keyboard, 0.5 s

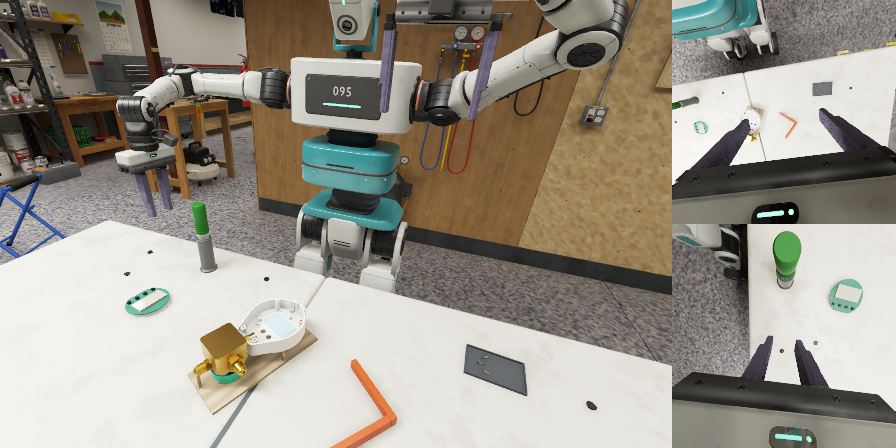R -470 374 785, 1 100 0, -41 0 -91, 40. L 151 56 538, 0 100 0, 93 0 -36, 128. Base. Camera 540, 2 45 89, 100 -4 0

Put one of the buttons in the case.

R> a69 f74 w27 e20 x6
